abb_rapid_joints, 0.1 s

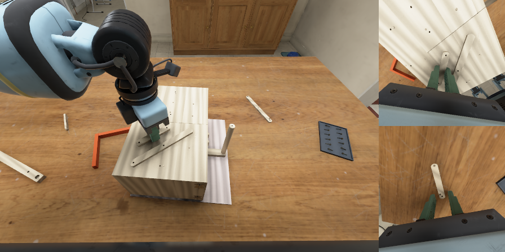R joints 61 107 -59 103 99 -59 58, 318 -614 34, 0 0 -100, 86 51 0, 30. L joints 129 29 -89 114 -81 92 29, 433 87 179, 0 0 -100, -82 -58 0, 14. Torso joints 355. Base. Camera 208 -1 489, 62 0 -78, -1 -100 0
T_ROB_R: MoveAbsJ [60.6,106.6,-59.4,103.3,98.9,-59.4,58.1], vmax, fine, tool0;
T_ROB_R: g_MoveTo 30.4;
T_ROB_L: MoveAbsJ [129.3,29.5,-88.8,113.7,-81.0,91.8,29.5], vmax, fine, tool0;
T_ROB_L: g_MoveTo 14.4;
Set_torso [354.7];
Set_base [0.0,0.0,0.0];

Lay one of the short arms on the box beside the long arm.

T_ROB_L: MoveAbsJ [129.2,29.8,-88.8,114.0,-81.2,91.6,29.5], vmax, fine, tool0;
T_ROB_L: g_MoveTo 0.0;
